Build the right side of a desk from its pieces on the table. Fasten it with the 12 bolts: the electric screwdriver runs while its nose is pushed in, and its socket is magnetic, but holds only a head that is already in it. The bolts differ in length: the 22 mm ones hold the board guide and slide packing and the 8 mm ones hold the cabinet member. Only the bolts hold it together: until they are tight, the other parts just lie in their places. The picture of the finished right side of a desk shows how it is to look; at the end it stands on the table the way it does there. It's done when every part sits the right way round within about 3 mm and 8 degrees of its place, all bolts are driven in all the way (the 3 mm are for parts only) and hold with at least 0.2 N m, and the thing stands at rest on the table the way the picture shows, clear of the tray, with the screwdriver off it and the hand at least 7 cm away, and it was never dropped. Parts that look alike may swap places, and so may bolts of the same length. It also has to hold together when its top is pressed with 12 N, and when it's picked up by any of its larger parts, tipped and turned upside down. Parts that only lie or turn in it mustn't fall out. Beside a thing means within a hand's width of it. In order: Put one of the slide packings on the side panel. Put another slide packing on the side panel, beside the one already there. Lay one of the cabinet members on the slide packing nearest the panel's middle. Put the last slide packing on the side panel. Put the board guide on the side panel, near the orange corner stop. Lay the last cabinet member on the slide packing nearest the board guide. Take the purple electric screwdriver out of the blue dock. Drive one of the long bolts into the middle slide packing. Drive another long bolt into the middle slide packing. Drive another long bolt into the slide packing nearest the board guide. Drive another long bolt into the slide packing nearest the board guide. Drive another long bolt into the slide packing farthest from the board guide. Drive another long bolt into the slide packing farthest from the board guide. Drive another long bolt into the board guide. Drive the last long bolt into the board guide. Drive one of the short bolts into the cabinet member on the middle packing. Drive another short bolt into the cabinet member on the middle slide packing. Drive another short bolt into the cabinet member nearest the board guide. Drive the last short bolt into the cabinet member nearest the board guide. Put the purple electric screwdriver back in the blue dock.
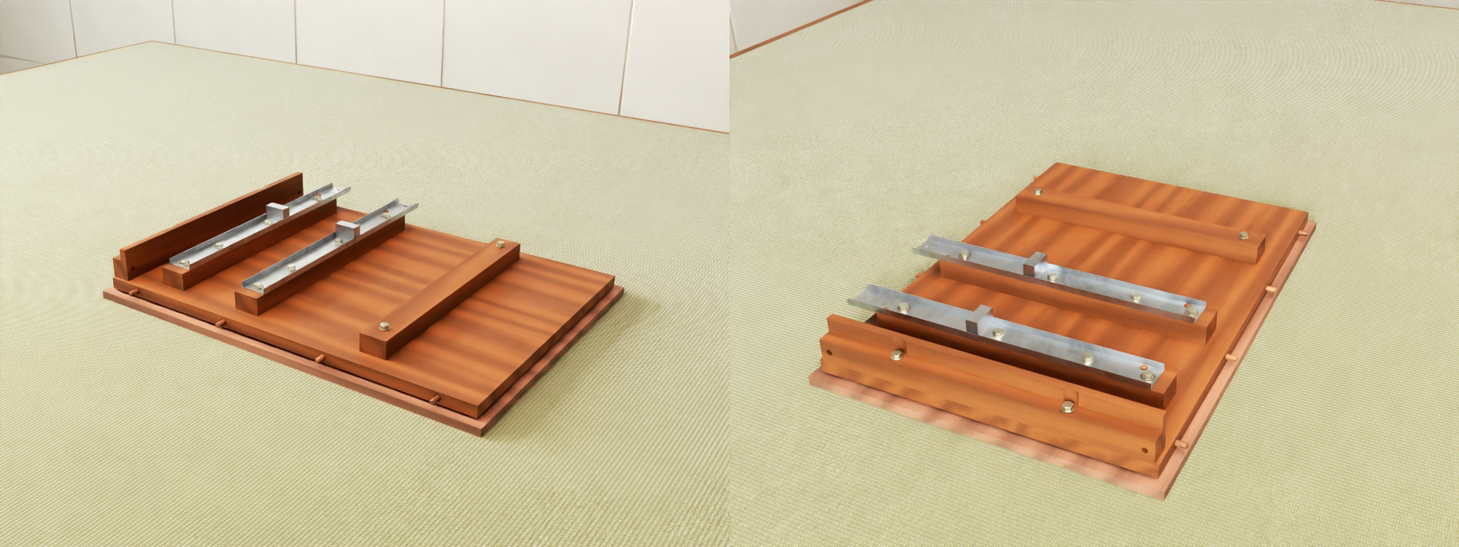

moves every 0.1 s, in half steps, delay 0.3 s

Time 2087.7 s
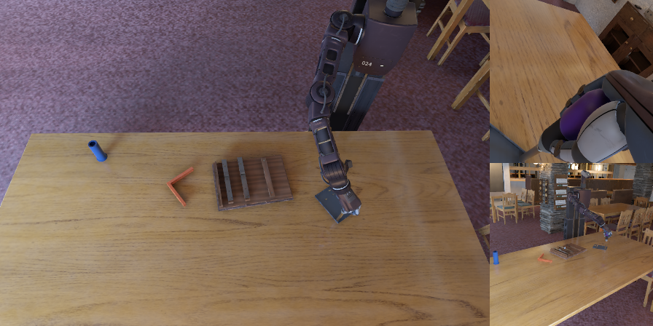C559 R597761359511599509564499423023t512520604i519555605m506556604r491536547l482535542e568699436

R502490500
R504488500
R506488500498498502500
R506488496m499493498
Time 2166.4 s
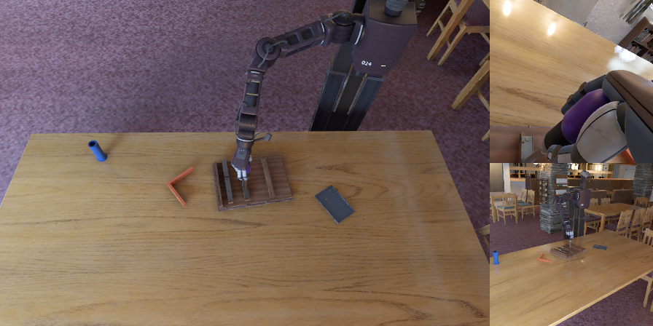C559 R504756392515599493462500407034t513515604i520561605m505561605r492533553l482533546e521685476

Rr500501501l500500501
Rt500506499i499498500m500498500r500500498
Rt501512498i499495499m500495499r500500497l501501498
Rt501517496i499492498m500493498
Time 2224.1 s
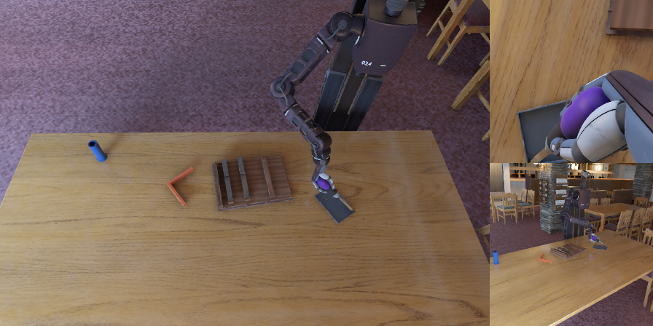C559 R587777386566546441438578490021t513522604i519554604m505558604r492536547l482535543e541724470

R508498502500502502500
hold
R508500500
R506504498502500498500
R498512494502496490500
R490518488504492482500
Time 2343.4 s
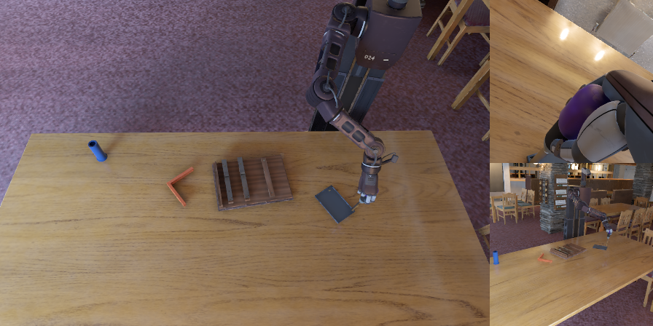C559 R618761370516599500482502402023t513521604i519556605m505557604r491536547l482535542e568694437

hold
hold
hold
hold
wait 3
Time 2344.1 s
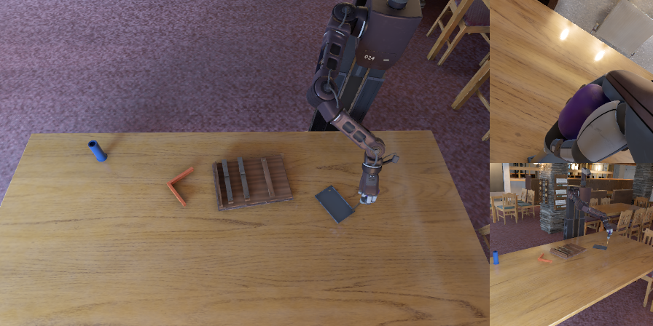C559 R618761370516599499482502402023t513521604i519556605m505557604r491536547l482535542e568694436

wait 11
Rt502516496
hold
hold
hold
hold
Rt501516495
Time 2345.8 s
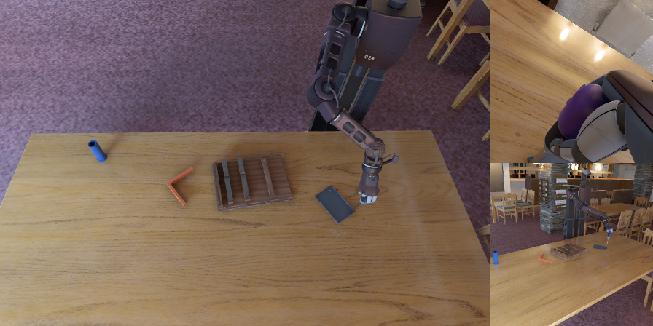C559 R618761370516599499482502402023t513521605i519556605m505557604r491536547l482535542e568694436

hold
hold
Ri499493498
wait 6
Rt500515496
hold
hold
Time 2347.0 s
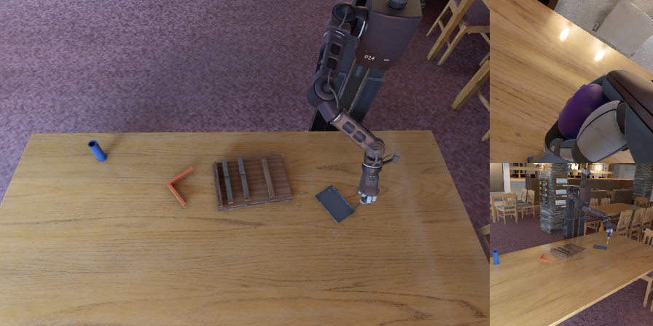C559 R618761370516599499482502402023t513521604i519556605m505557604r491536547l482535542e568694436

hold
Rt501516496
hold
R502494502
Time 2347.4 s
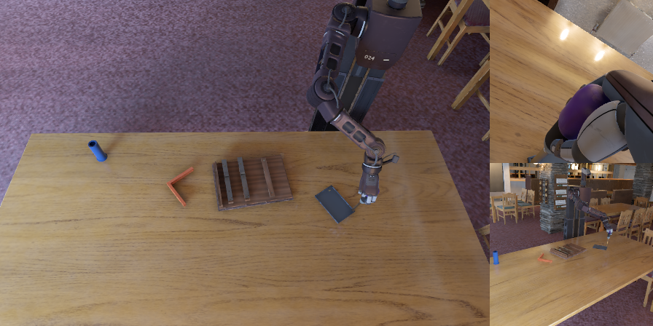C559 R618761370516599499482502402023t512521604i519556605m505557604r491536547l482535542e568694436

R502492502
R500490500
R500488500
R496486502498500498500e494488500
R492486502498500496500
R486488502496500492500
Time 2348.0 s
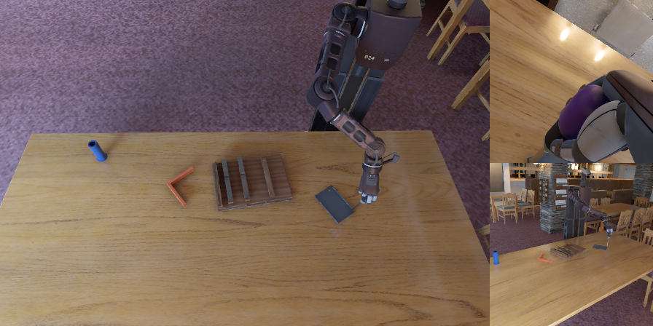C559 R618760369516599499482502402023t512521604i519556605m505557604r491536547l482535542e568693436

R484492500496500490500
R484494500496500492500
R490494502496500494500
R494496502498500496500t502516496
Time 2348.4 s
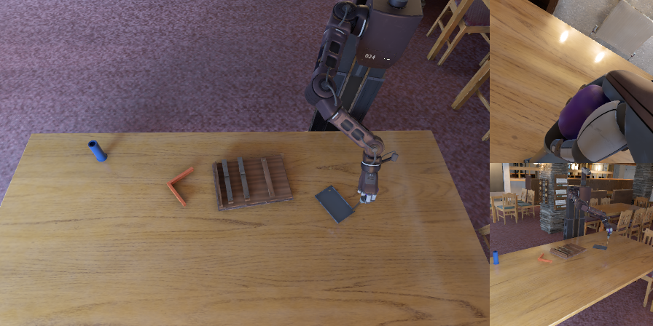C559 R616758369520598497482501402023t512521604i519556605m505557604r491536547l482535542e564692438

hold
hold
hold
hold
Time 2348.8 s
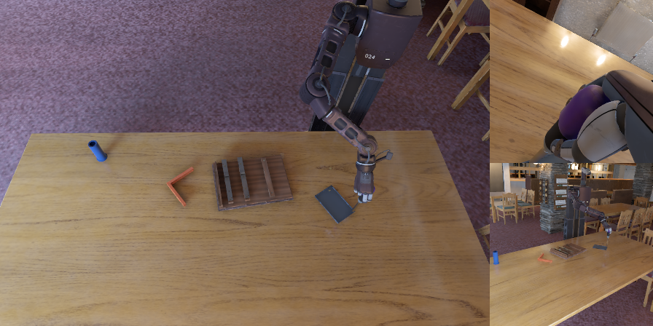C559 R614757369523597496482500402023t513521605i519556605m505557604r491536547l482535542e561692439

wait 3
Rt501516495
hold
hold
Rm500493498
hold
hold
Rm500492497
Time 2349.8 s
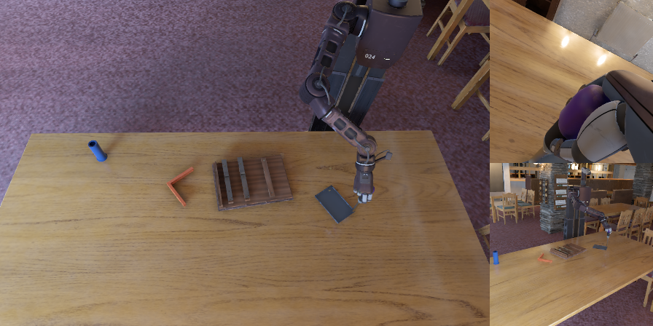C559 R614757369524597496482500402023t513521604i519556605m505557604r491536547l482535542e561692439

hold
hold
hold
hold
hold
hold
hold
hold
hold
hold
hold
hold
hold
hold
hold
hold
Rt501515496
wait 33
Ri499492497
hold
hold
Ri499493498
hold
R500496502500502500500
R498496504498506498500
R496496506498512496500
R494498508498520494500
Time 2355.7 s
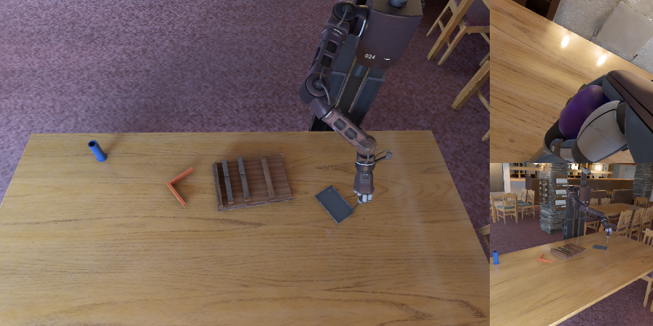C559 R614757369524597496482500402023t513521604i519556605m505557604r491536547l482535542e561692439

R488498510498526490500
R486498514496532488500
R482498516496534486500e482516512
R482500518496534486500
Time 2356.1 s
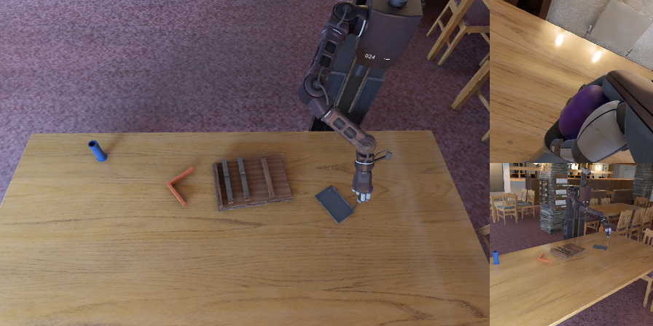C559 R613757370526596492472500404023t513521604i519556605m505557604r491536547l482535542e560694440

R484500516496534486500
R482500514498534484500
R484502518498534484500
R482500514500534484500
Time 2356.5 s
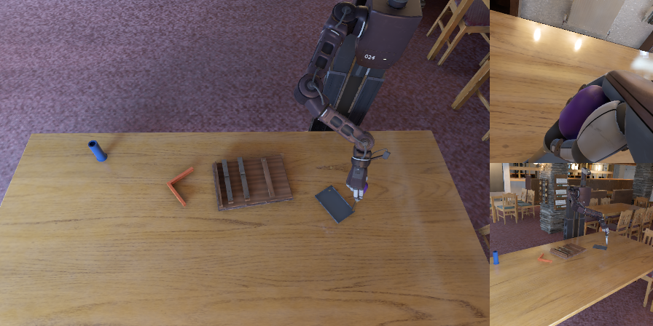C559 R609757372532593483451501413023t513521604i519556605m505557604r491536547l482535542e556698443

R482502516500534482500e488512512
R482504516500534482500t502516496
R482506518500532482500
R478504516502530480500
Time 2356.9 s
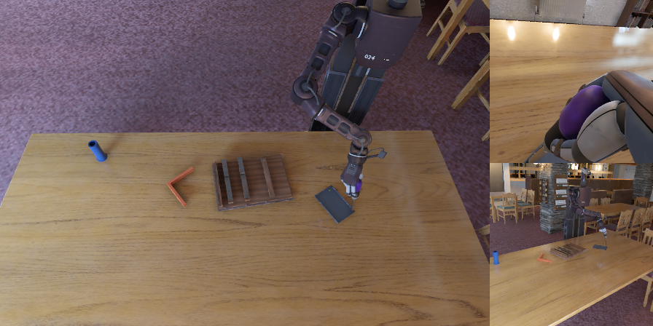C559 R605758375538589474433507426023t512521604i519556605m505557604r491536547l482535542e554702446

R476508520500528476500
R474512520500528474500
R476516522500528474500
R474516520500526472500
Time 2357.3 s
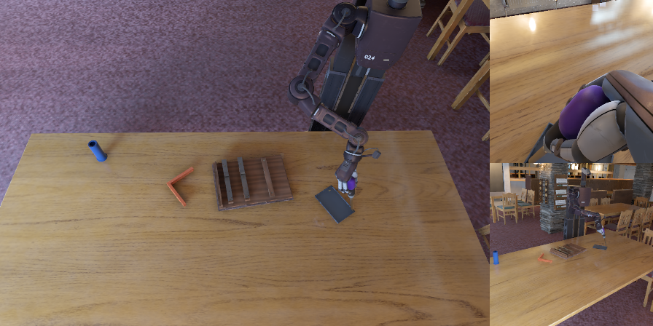C559 R601759378543584466420518442023t513521604i519556605m505557604r491536547l482535542e551705450

R474518520500526470500e474514532
R474516518502524472500
R476518520502522472500
R476520518504522470500
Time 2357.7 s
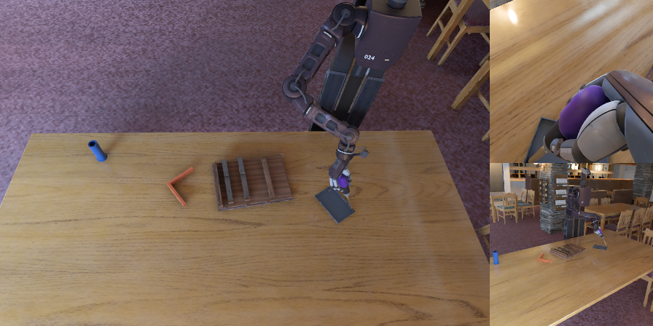C559 R596762381551575457416533457023t513521605i519556605m505557604r491536547l482535542e546709457

R474524520504522468500
R478524518504520470500e489526540
R480524518506520470500
R480526518506520468500e493526540
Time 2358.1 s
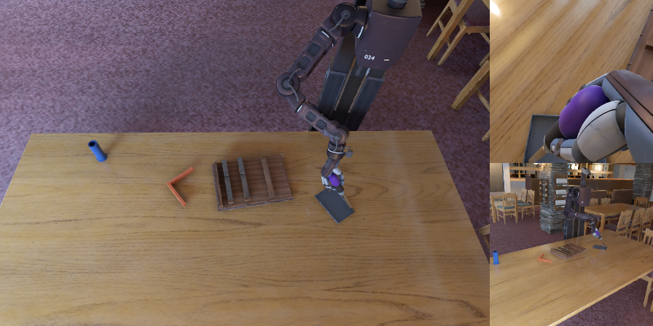C559 R591766384558564450419551472023t513521604i519556605m505558604r491536547l482535542e542712463

R480524514506518470500e495526538
R482522512506514474500
R488512510504510482500t502515496
R494508508502508488500
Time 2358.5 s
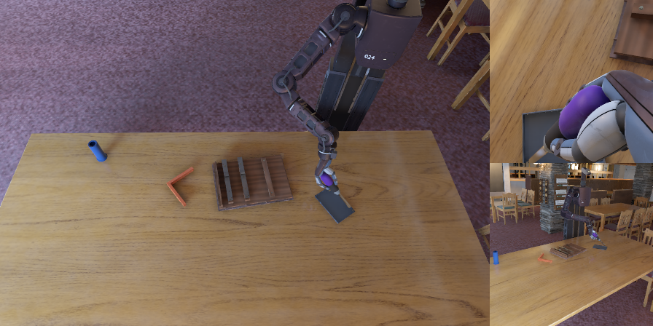C559 R586771387563553444428568484023t513522604i519556605m505558604r491536547l482535542e541717471

R498504504502504492500
hold
hold
hold
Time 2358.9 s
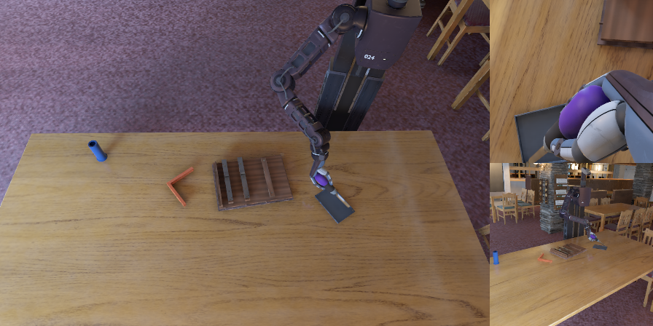C559 R584774389565547440436577491023t513522604i519556605m505558604r491536547l482535542e540719474

R502498502
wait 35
Rt501515495
hold
hold
Rt502515496
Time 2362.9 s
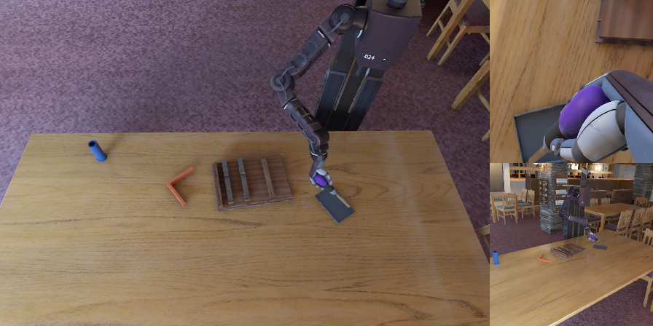C559 R584774389566547441437577491023t513522604i519556605m505558604r491536547l482535542e540718474

hold
hold
hold
hold
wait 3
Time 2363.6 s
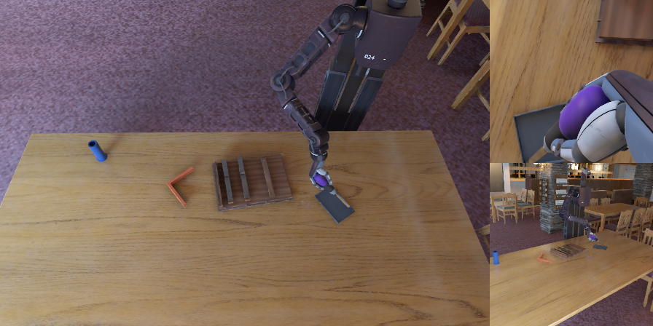C559 R584774389566547441437577491023t512522604i519556605m506558604r491536547l482535542e540718474

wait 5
Rm500491497
hold
hold
hold
Rt503515496
hold
hold
Rt502515496
hold
Rt501515496
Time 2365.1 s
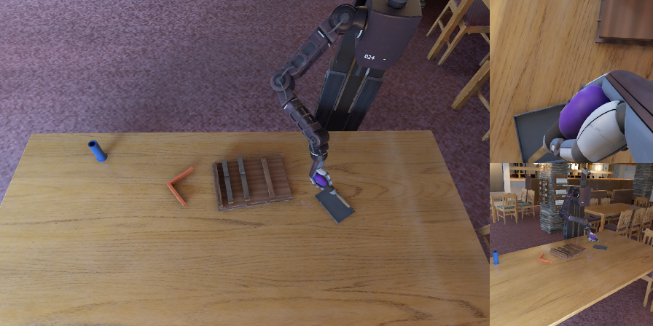C559 R584774389566547441437577491023t513522604i519556605m506558604r491536547l482535542e540718474

hold
hold
hold
hold
hold
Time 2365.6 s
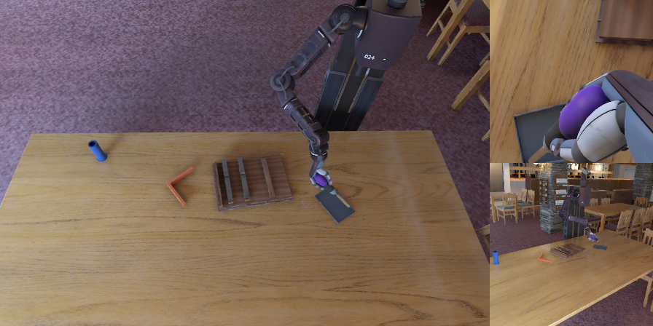C559 R584774389566547441437577491023t513522604i519556605m506558604r491536547l482535542e540718474

hold
Ri499493498
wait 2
R504500502
hold
R508504500
R508506500
R506510498500498498500
R506508498
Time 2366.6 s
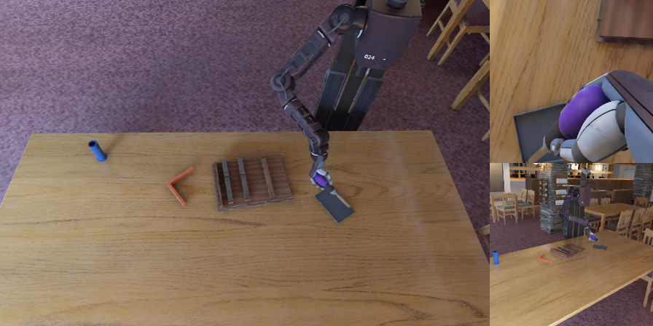C559 R584775389566547441437577491023t513522604i519556605m506558604r491536547l482535542e540719474

R506506498
R508504498
R508502500
R510500500
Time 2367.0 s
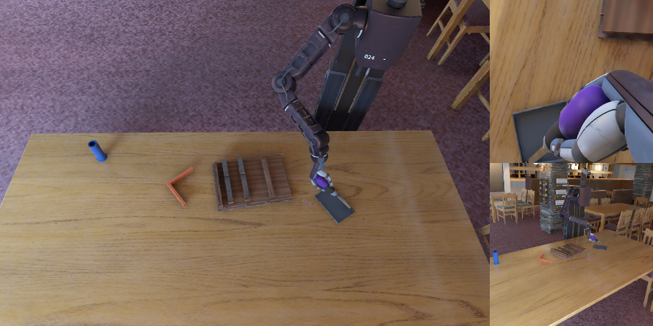C559 R585777388567546441438578491023t513522604i519556605m506558604r491536547l482535542e542720473

R508498498
R506498496
R504498496
R506498496
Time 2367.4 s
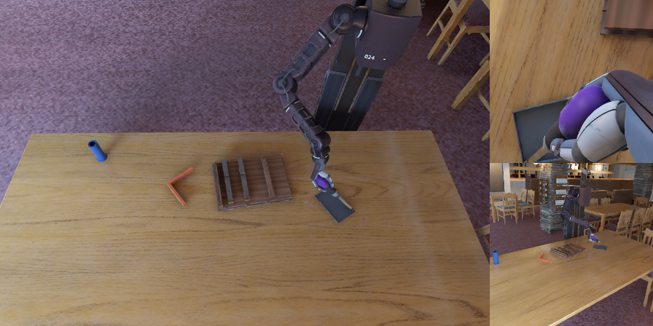C559 R587778388567546441438578491023t513522604i519556605m506558604r491536547l482535542e543720472

hold
R506498498
R504498496
R504498496
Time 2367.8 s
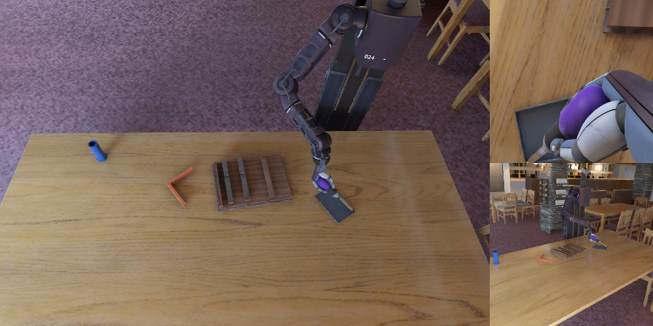C559 R587778386567546441438578491023t513522604i519556605m506558604r491536547l482535542e544721471

R506498498
R506498498
R502498502
R502498502
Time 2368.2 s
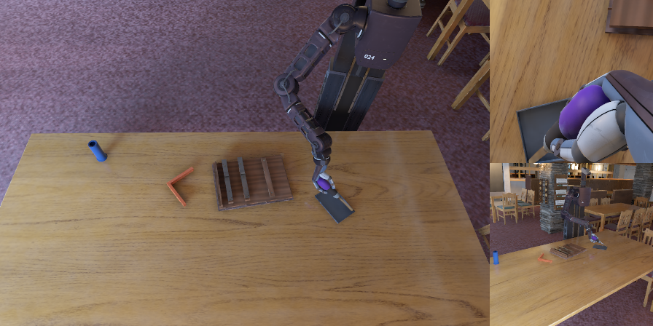C559 R587778386566546441438578491023t513522604i519556605m506558604r491536547l482535542e544721471

hold
hold
hold
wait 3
R506500500
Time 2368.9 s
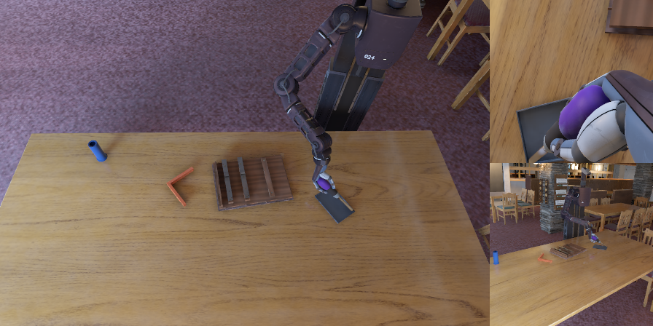C559 R587778386567546441438578491023t513522604i519556605m506558604r491536547l482535542e544721471

hold
R508500500
R508502500
R500510496500496492500
R492518490502492484500
R486526496502498476500
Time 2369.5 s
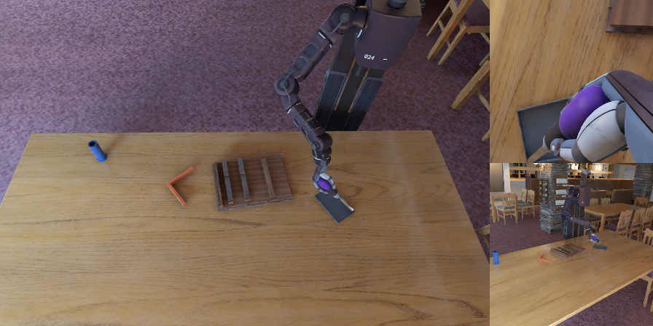C559 R588778386566546441438578491023t513522604i519556605m506558604r491536547l482535542e544721471

R490530506502508472500i500494498
R502524520504520478500
R516508522510526488500
R524486514518524502500
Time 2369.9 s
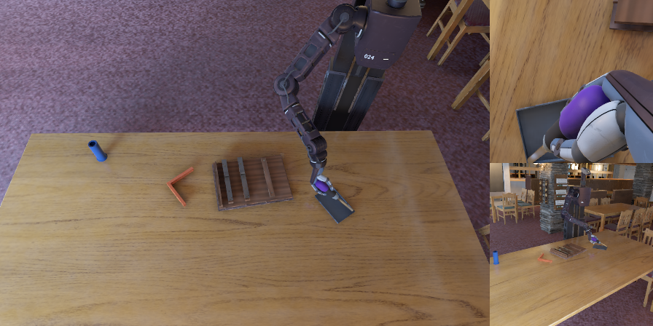C559 R586781385572538443447584490023t513522604i519556605m506558604r491536547l482535542e544721472

R524476502522518510500
R520472488524508514500e520498470
R510478480522498510500
R500494478516490498500
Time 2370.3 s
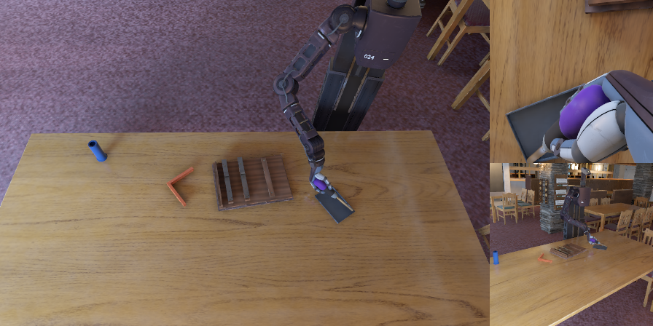C559 R587782389565539435452588504023t513522604i520556604m506558604r491536547l482535542e545723473

R490512482508490486500
R488524494504498476500
R492528506502508474500
R502522518504520478500
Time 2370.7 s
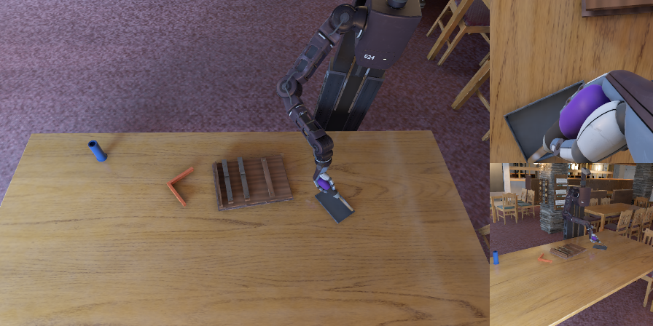C559 R587780385567548442451586514023t513521604i520556604m506558604r491536547l482535542e547722468

R514508522510526488500
R524488516518524502500
R524474504522518512500
R518472486524506514500
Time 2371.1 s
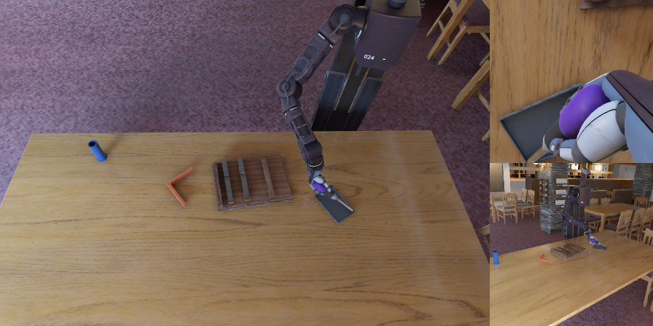C559 R585783387568539438464592519023t513521604i520556604m506558604r491536547l482535542e547724472

R510478478522496510500
R498494476516490498500
R490512484508490486500
R486524494504498476500
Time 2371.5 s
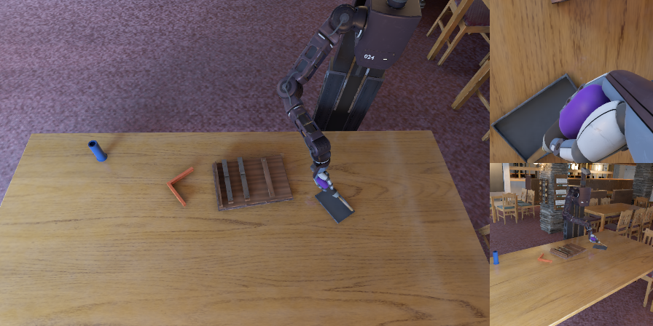C559 R588779388560552438462586535023t513522604i520556604m506558604r491536547l482535542e549722466

R492528508502508474500
R504520520504520480500
R514510522510526488500
R522490514518524500500
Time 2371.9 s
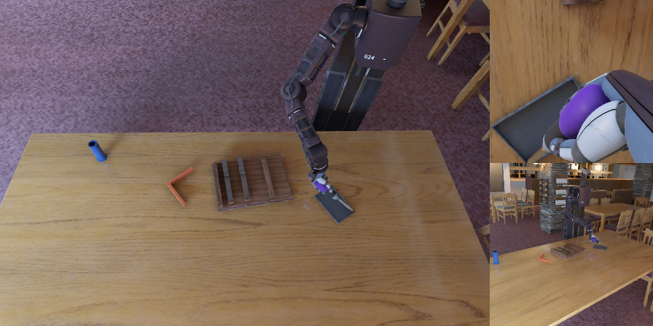C559 R585782385567548444469587538023t513521604i520556604m506558604r491536547l482535542e551722465

R524478504522518510500
R520472490524508514500e511468454
R510476478522496512500
R498492476516490500500
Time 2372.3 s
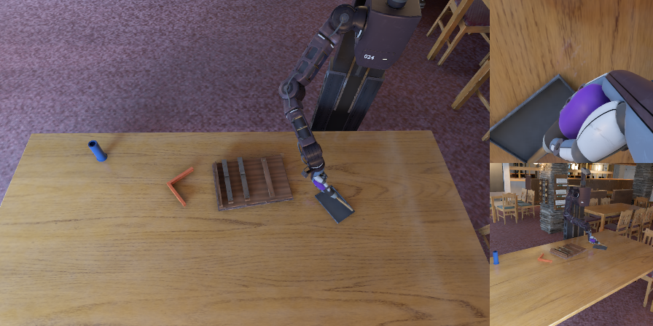C559 R587782389561549438481585548023t513521604i520556604m506558604r491536547l482535542e550723466

R490512482508490486500
R486524494504498476500
R492528508502508474500
R504522520506520478500
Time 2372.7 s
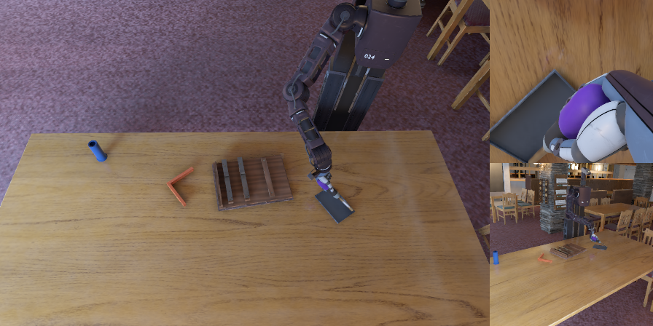C559 R587779386560558446477578558023t514521604i520556604m506557604r491536547l482535542e554718458

R514508524510526488500
R522488516516524502500
R524476504522518512500
R518472488524506514500e511470456
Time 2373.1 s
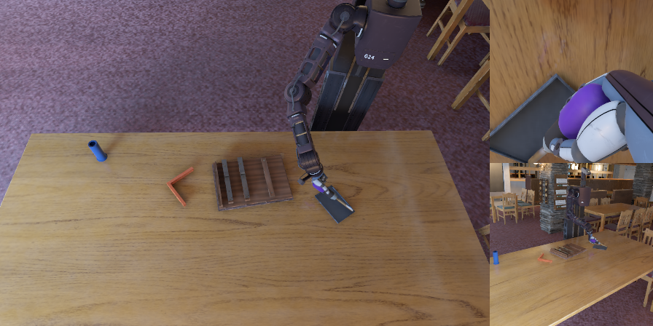C559 R586784388565550442493579561023t514521604i520556604m506557604r491536547l482535542e553721462

R510478480522496510500
R498494476516490498500t500515496e529464446
R490510482510490486500
R488522494504498478500m499491497e524490478
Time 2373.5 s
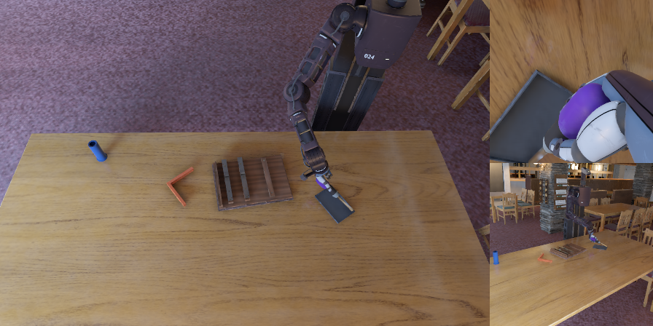C559 R588780388556561444495570571023t514521604i520556604m506557604r491536547l482535542e555717456

R494528510502510474500
R502524520504520478500
R512510522510526488500
R522488516516524502500i499494499
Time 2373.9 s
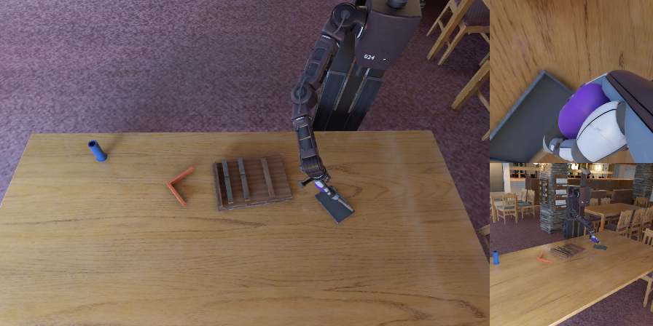C559 R586782386564558450499566575023t514521604i520556604m505557604r491536547l482535542e559715452

R524474504522518510500e490480490
R520474490524506512500
R512476480522496510500e541458441
R510484484514494508500
